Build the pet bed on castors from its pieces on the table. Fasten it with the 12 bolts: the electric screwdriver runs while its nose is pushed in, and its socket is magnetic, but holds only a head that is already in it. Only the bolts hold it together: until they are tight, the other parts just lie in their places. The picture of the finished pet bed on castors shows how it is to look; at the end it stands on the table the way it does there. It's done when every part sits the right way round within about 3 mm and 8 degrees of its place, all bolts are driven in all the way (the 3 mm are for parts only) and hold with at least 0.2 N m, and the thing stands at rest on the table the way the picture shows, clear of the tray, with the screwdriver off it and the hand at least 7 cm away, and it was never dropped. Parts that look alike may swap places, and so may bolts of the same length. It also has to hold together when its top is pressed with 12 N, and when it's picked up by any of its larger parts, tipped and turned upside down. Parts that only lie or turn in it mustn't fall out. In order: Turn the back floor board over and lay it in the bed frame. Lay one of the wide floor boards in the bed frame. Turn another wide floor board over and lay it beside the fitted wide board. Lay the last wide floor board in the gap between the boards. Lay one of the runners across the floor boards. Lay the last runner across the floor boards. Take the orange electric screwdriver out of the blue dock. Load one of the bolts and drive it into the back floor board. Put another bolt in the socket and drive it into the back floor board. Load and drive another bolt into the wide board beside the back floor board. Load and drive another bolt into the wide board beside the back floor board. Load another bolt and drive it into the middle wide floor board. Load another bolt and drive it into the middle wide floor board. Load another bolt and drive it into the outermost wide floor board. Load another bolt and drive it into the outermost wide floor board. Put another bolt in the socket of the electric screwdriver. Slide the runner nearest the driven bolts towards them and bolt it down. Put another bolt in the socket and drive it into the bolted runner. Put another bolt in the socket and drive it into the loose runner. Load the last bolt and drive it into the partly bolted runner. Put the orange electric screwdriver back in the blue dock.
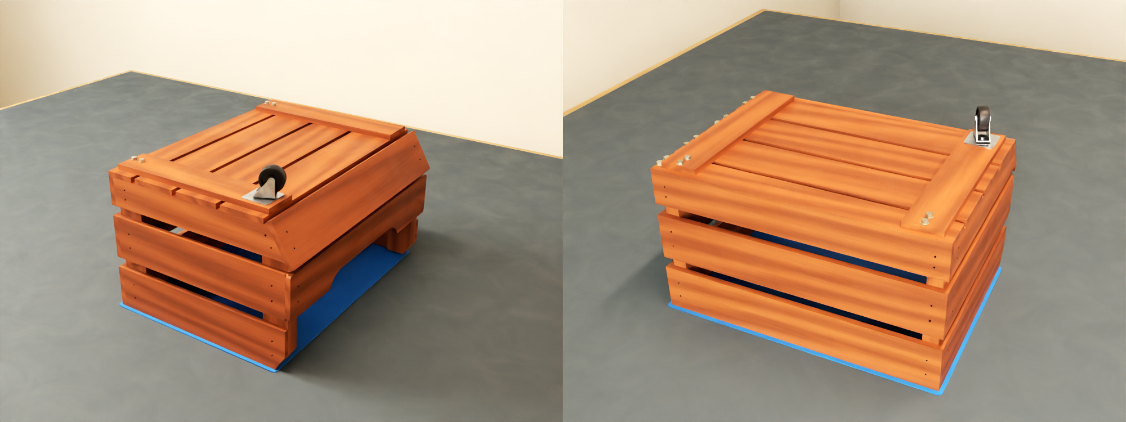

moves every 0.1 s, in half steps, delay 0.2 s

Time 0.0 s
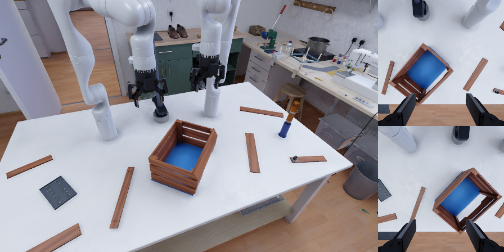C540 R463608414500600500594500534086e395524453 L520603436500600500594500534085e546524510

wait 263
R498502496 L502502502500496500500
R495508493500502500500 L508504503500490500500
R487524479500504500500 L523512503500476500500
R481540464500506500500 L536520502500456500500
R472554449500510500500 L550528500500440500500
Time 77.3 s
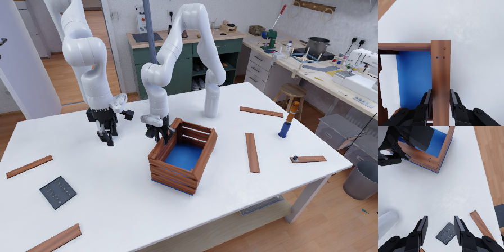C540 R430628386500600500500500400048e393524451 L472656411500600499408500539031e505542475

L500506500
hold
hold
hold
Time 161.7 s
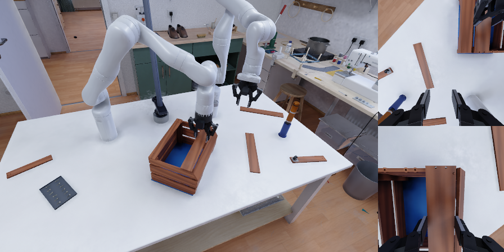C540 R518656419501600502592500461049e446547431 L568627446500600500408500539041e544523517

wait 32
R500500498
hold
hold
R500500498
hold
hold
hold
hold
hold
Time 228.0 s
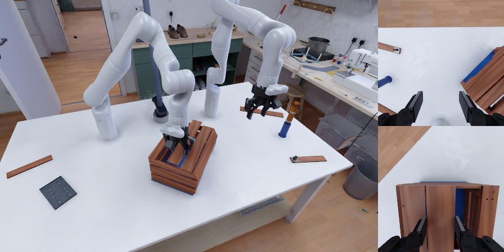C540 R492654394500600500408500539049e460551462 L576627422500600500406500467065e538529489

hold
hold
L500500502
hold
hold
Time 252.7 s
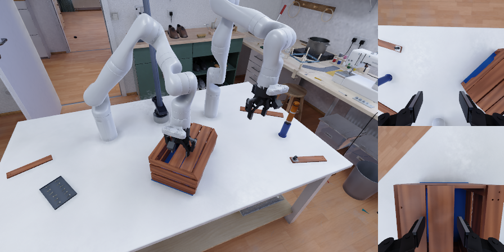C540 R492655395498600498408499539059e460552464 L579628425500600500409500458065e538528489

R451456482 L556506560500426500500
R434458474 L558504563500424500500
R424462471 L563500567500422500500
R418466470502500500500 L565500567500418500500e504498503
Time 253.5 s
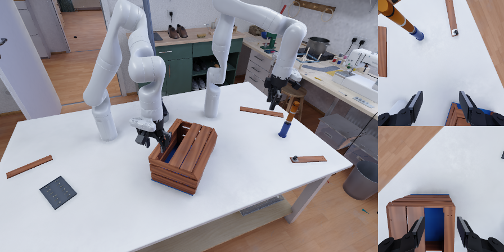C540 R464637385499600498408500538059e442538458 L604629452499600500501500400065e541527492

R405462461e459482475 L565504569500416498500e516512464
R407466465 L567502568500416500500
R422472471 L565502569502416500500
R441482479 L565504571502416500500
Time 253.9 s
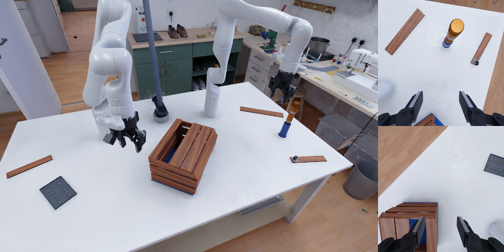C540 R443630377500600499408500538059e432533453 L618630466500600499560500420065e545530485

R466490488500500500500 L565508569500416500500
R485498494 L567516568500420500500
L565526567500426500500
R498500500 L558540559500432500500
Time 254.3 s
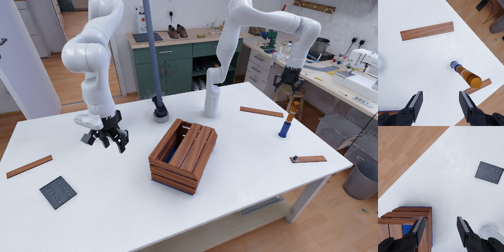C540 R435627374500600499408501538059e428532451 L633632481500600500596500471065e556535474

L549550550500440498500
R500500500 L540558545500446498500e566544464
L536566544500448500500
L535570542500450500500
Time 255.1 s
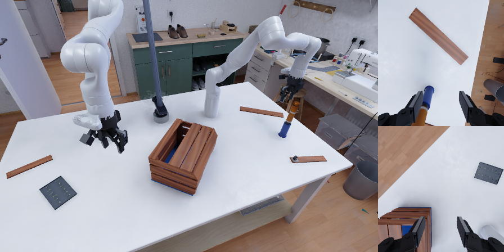C540 R434627374500600499408500538059e428532451 L652657501500600500585500553065e588556461

L538566546500450498500
L536570546500450498500
L535570542500450498500e567566504
L535566538500452498500
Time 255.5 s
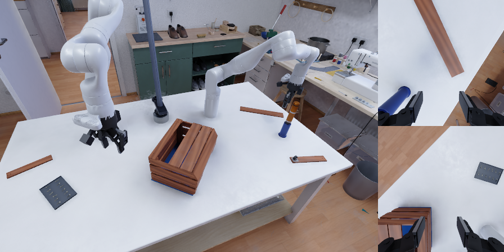C540 R434627374500600499408500538059e428532451 L660672511500600500559500581065e605568461

L532558532500458498500
L527544523500468500500
L518526512500482500500
L509510507500492498500
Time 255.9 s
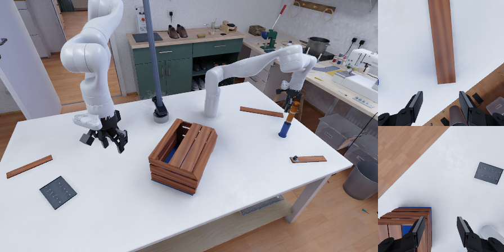C540 R434627374500600499408500538059e428532451 L667684518500600500531500595065e616581463

hold
L500500500
hold
L500500498500500500500
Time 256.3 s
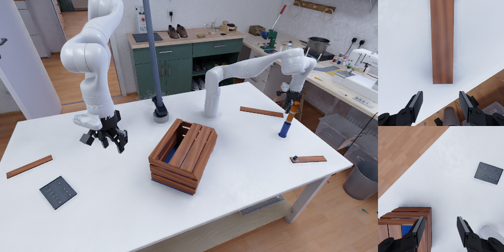C540 R434627374500600499408500538059e428532451 L669686519500600500528500596065e617582464

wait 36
L498500500
L494500503
L477502507
L455506512
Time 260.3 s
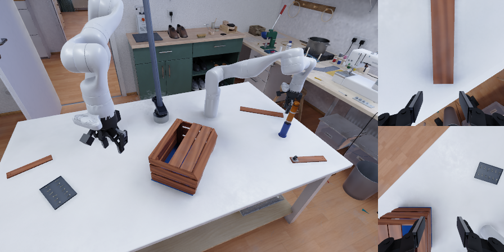C540 R434627374500600499408500538059e428532451 L668686519500600500528500596065e617582464

L432508519
L416508521e477478491
L408508523
L407510528
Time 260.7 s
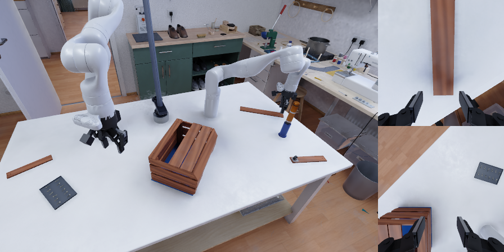C540 R434627374500600499408500538059e428532451 L657687522500600500528500596065e613577463

L407510530
L409508529e491478511
L415508529
L421514528500498502500
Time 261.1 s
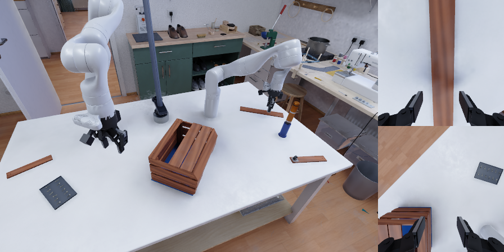C540 R434627374500600499408500538059e428532451 L637689528501600499528500596065e610572464

L440520520
L463526513
L482524504
L494520501
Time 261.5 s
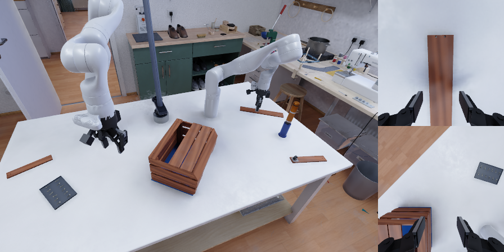C540 R434627374500600499408500538059e428532451 L623692533500600499527501596065e612569468

L500512500
hold
L500502500
hold
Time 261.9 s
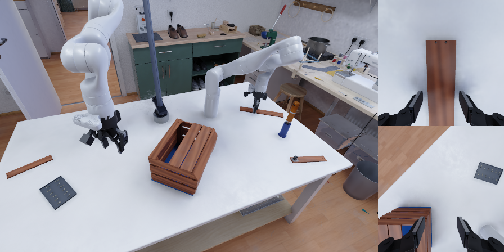C540 R434627374500600499408500538059e428532451 L621696533500600499527501596065e614572469

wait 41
L500500500500500500460
L500500500500500500460
L500500500500500500460
L500500500500500500460
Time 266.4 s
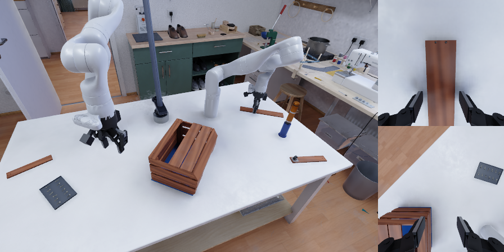C540 R434627374500600499408500538059e428532451 L621697533500600499527501596065e614572469

L500500500500500500490
L500500500500500500490
L500500500500500500490
hold
hold
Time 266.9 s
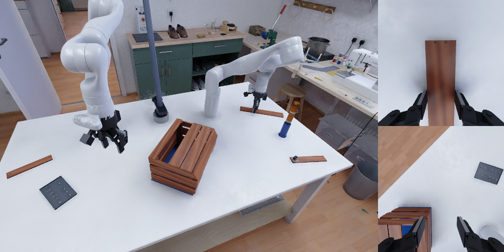C540 R434627374500600499408500538059e428532451 L621697533500600500527500596048e614572469

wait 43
L500496502
L500488502
L500472500
L501454494500502500500e464468488
L504432487500508500500
L508416481500512500500
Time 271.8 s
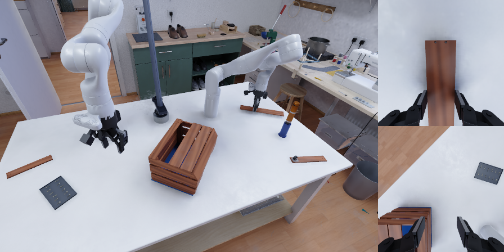C540 R434627374500600499408500538059e428532451 L621691533500600499528500596048e610568468

L509406473500512500500e416448474
L512404464500514502500
L513404462500516502500
L513404462500516502500
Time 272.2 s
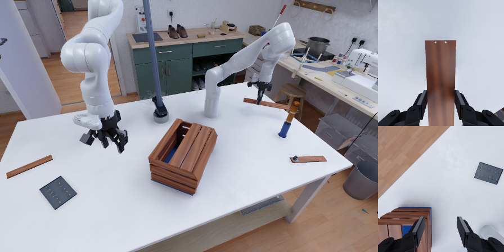C540 R434627374500600499408500538059e428532451 L623671527501600500536500593048e593556463

L511406460500516500500
L511408458500514500500e436478490
L509410459500514502500
L504416453498514502500
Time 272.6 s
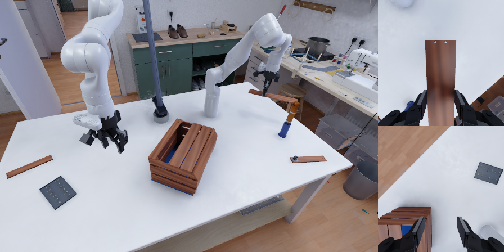C540 R434627374500600499408500538059e428532451 L625651519501600500546499589048e576549461

L497424446498514502500
L492434438498516502500
L493456426500518502500
L492478416500520500500
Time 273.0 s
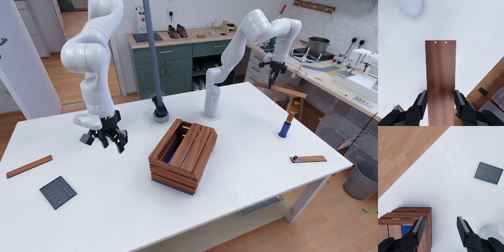C540 R434627374500600499408500538059e428532451 L625634508500600500556500583048e564546459

L485494409500520500500
L479500410498520500500
L470502407498518500500
L464500406498518500500
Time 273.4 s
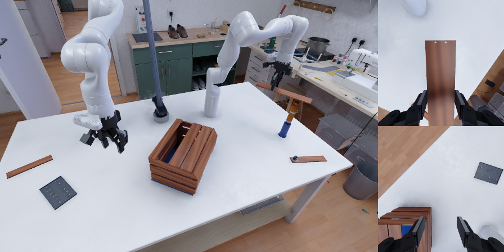C540 R434627374500600499408500538059e428532451 L622632490500600500567500574048e552549454

L458500406500516500500e432524472
L451500413500516500500
L441504417498516500500
L434508424498514502500
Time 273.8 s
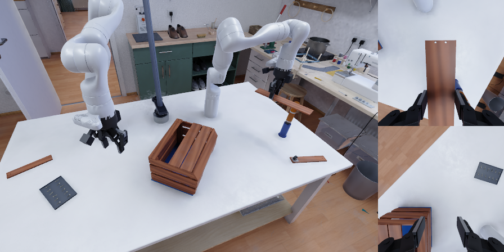C540 R434627374500600499408500538059e428532451 L614632472501600500575499567048e541552449

L433510432500512502500
L434510438500514500500
L428510440498514500500e423526499
L422510443498514500500
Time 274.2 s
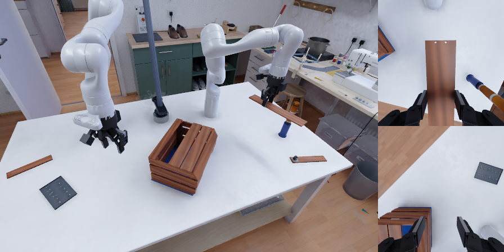C540 R434627374500600499408500538059e428532451 L599634455500600500582500557048e520558447

L419510448500514500500
L415510452500514502500
L411508453500514502500
L408506457500516500500
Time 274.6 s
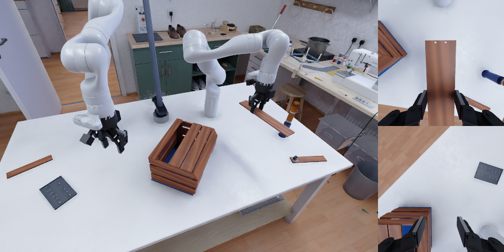C540 R434627374500600499408500538059e428532451 L581636443500600500588500548048e503564449

L405506465498516500500
L406508473498516502500
L405508484500518502500
L404508490500520500500e432496571
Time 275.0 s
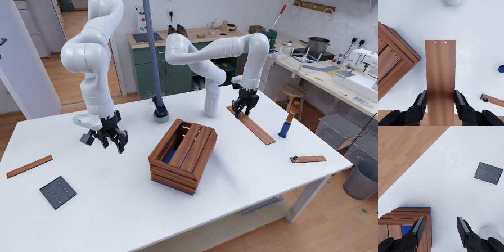C540 R434627374500600499408500538059e428532451 L564637436501600499592500540048e489568454

L403510496498522500500
L402510502500524500500
L399514511500526500500
L397514517500528502500
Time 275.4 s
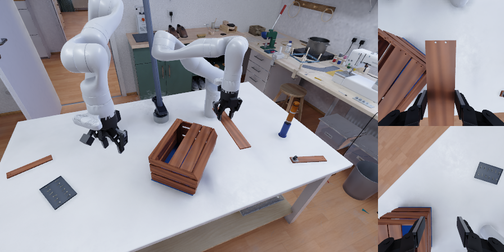C540 R434627374500600499408500538059e428532451 L540639435501600500597500522048e471571472

L402516522500534502500
L410518525500538500500
L416518519500540500500
L418516502500540502500
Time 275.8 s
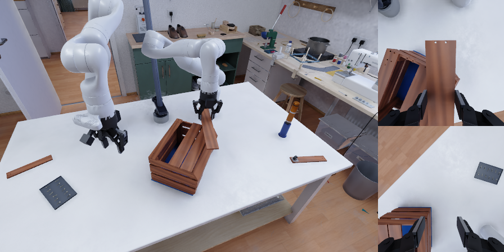C540 R434627374500600499408500538059e428532451 L519643439500600499600500498048e459574489

L418514476500538502500
L422514457500534500500
L428520453500528500500
L441526459498520502500e489526491
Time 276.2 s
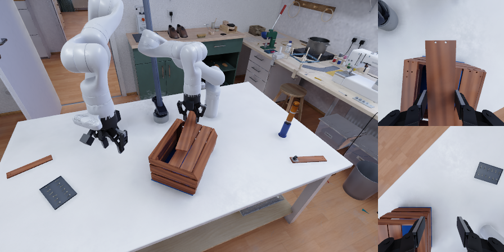C540 R434627374500600499408500538059e428532451 L502646436501600500596499470048e454577498

L467530474498512502500
L486528488
L497518494
L502510498
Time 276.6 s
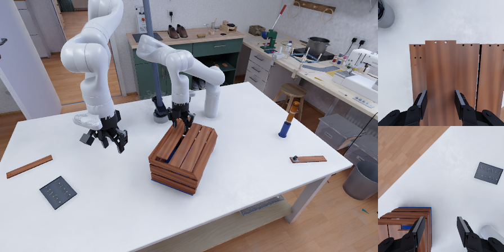C540 R434627374500600499408500538059e428532451 L493652430500600500592500460048e452582497

hold
hold
hold
hold
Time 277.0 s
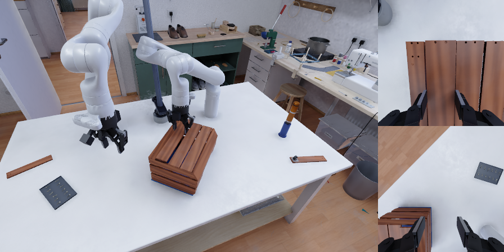C540 R434627374500600499408500538059e428532451 L493654430500600499592500461048e452583496

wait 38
L500504500502500500500
L498508500504500500500
L500510500504500498500
L500508500504500498500
L500508500
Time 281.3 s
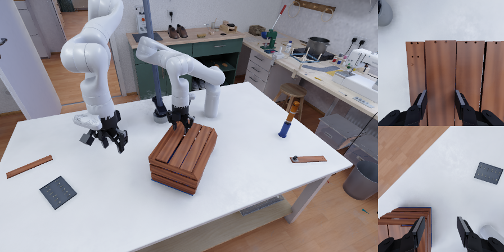C540 R434627374500600499408500538059e428532451 L493655430500600501592500461048e451584495

L498506500
hold
hold
hold
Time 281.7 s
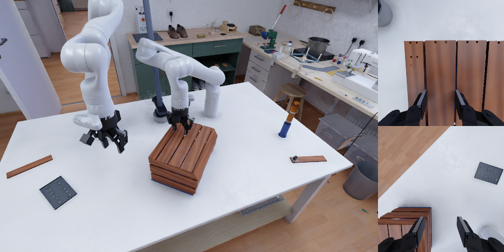C540 R434627374500600499408500538059e428532451 L493656430501600502592500461048e451584495

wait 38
L500500502
hold
hold
hold
L502500500
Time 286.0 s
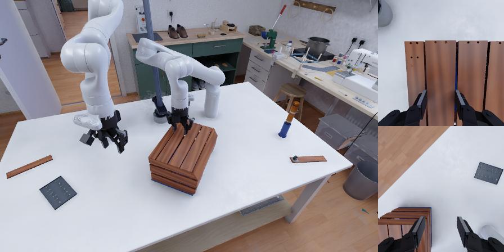C540 R434627374500600499408500538059e428532451 L493656430501600502592500461048e451584495

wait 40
L498500500
hold
hold
hold
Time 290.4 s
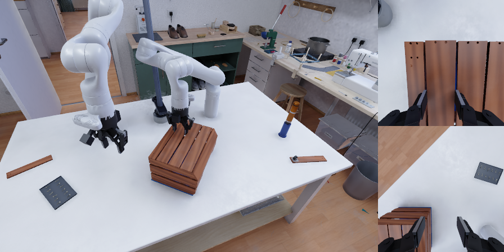C540 R434627374500600499408500538059e428532451 L493656430501600502592500461048e451584495

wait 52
L500500500500500500514
L500500500500500500510
hold
hold
hold
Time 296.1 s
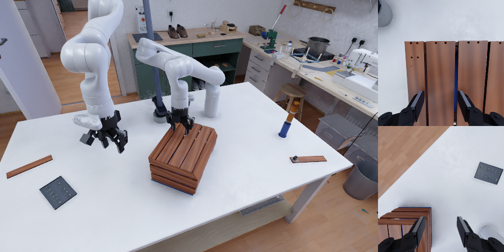C540 R434627374500600499408500538059e428532451 L493656430501600502592500461059e451584495

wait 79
R494504501 L500496502
R483508506500502500500 L502486502
R461516513500506500500e487494508 L510468503
R440522520500508500500 L527456505
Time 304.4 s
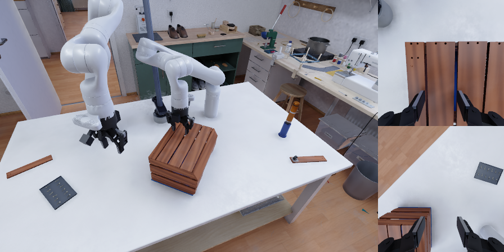C540 R434628374500600499408500538059e428532451 L493656430501600502592500461058e451584495

R422528524500508500500 L558452511
R412530523500510500500 L583458516498500500500e532456482
R414534519500510500500 L597464518
R414536509500510500495 L601470520
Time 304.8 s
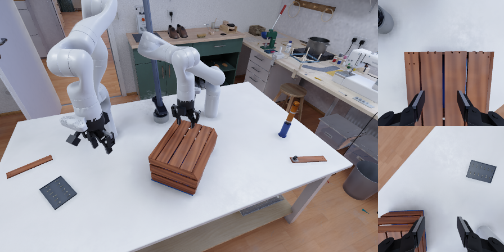C540 R417634379500600500411500545059e420529453 L504646432501600501592500461058e457575494

R413534499500510500500 L605472519500500500500
R410534491500510500500e500506464 L607474515e551456459
R404534490498510502500 L610472509
R402534492498510502500 L609470505
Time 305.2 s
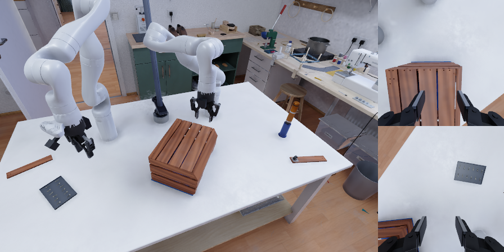C540 R399641379500600500414500551054e417528448 L526639436500600501592500460058e467564487

R407532497500510500500 L607468503
R414530503500508500500 L602470508500500500500
R416530508498508500500 L593472521
R417530512498508502500e483510458 L585474532498500498500
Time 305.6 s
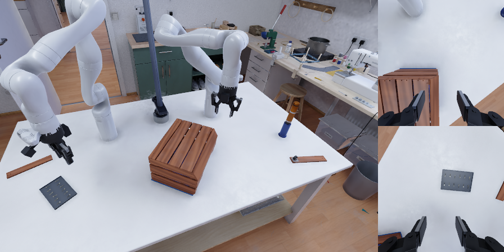C540 R381648379500600500417500556054e415530440 L546634437500600501592501460058e478557480

R414526519500508502500 L571478538
R412526525500508500500 L559482535
R415528529498508500500 L537488526
R419528532498508500500 L520494514
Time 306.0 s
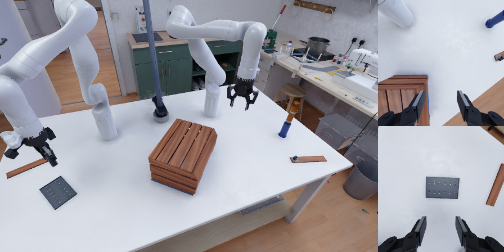C540 R360655383500600500421500562054e408532428 L565628444499600499592500460058e494547477

R424528538500508500500
R425526542500508502500
R425526546500510502500e456510469
R422526550498510502500
